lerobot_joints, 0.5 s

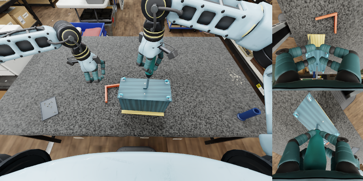R joints 102 27 -86 101 -80 97 120, 436 -51 1111, 3 -1 -100, -70 71 -3, 7, tips 22 -11 128, 19 12 129, -19 4 126, -19 -8 127. L joints 104 54 -107 109 -76 73 47, 455 173 1019, -1 -21 -98, 100 -7 0, 8, tips 19 12 109, 19 -12 109, -19 -12 110, -19 12 110. Torso joints 749. Base. Head 0 58. Camera 123 1 1435, 53 0 -85, 0 -100 0
{"right_j1.pos": 101.5, "right_j2.pos": 26.5, "right_j3.pos": -86.1, "right_j4.pos": 100.6, "right_j5.pos": -79.8, "right_j6.pos": 97.0, "right_j7.pos": 120.0, "right_grip.pos": 6, "right_thumb_x.pos": 22.4, "right_thumb_y.pos": -11.1, "right_thumb_z.pos": 128.2, "right_index_x.pos": 18.6, "right_index_y.pos": 11.9, "right_index_z.pos": 129.1, "right_middle_x.pos": -18.6, "right_middle_y.pos": 4.1, "right_middle_z.pos": 126.1, "right_ring_x.pos": -18.6, "right_ring_y.pos": -8.4, "right_ring_z.pos": 127.3, "left_j1.pos": 104.0, "left_j2.pos": 54.1, "left_j3.pos": -106.8, "left_j4.pos": 108.5, "left_j5.pos": -75.7, "left_j6.pos": 73.0, "left_j7.pos": 47.3, "left_grip.pos": 7, "left_thumb_x.pos": 18.6, "left_thumb_y.pos": 12.3, "left_thumb_z.pos": 109.2, "left_index_x.pos": 18.6, "left_index_y.pos": -11.9, "left_index_z.pos": 109.4, "left_middle_x.pos": -18.6, "left_middle_y.pos": -11.6, "left_middle_z.pos": 109.6, "left_ring_x.pos": -18.6, "left_ring_y.pos": 12.2, "left_ring_z.pos": 109.5, "t1.pos": 749.3, "forward.pos": 0.0, "left.pos": 0.0, "turn_left.pos": 0.0, "pan.pos": 0.1, "tilt.pos": 58.1}

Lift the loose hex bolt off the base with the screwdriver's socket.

{"right_j1.pos": 101.5, "right_j2.pos": 26.4, "right_j3.pos": -86.1, "right_j4.pos": 100.4, "right_j5.pos": -79.8, "right_j6.pos": 97.0, "right_j7.pos": 120.0, "right_grip.pos": 0, "right_thumb_x.pos": 18.4, "right_thumb_y.pos": 8.1, "right_thumb_z.pos": 117.8, "right_index_x.pos": 18.6, "right_index_y.pos": -20.3, "right_index_z.pos": 107.3, "right_middle_x.pos": -18.6, "right_middle_y.pos": -19.8, "right_middle_z.pos": 109.2, "right_ring_x.pos": -18.6, "right_ring_y.pos": 18.3, "right_ring_z.pos": 109.1, "left_j1.pos": 104.0, "left_j2.pos": 54.1, "left_j3.pos": -106.8, "left_j4.pos": 108.5, "left_j5.pos": -75.7, "left_j6.pos": 73.0, "left_j7.pos": 47.3, "left_grip.pos": 7, "left_thumb_x.pos": 18.6, "left_thumb_y.pos": 11.9, "left_thumb_z.pos": 109.1, "left_index_x.pos": 18.6, "left_index_y.pos": -11.2, "left_index_z.pos": 109.2, "left_middle_x.pos": -18.6, "left_middle_y.pos": -11.3, "left_middle_z.pos": 109.5, "left_ring_x.pos": -18.6, "left_ring_y.pos": 12.3, "left_ring_z.pos": 109.5, "t1.pos": 749.3, "forward.pos": 0.0, "left.pos": 0.0, "turn_left.pos": 0.0, "pan.pos": 0.0, "tilt.pos": 58.0}
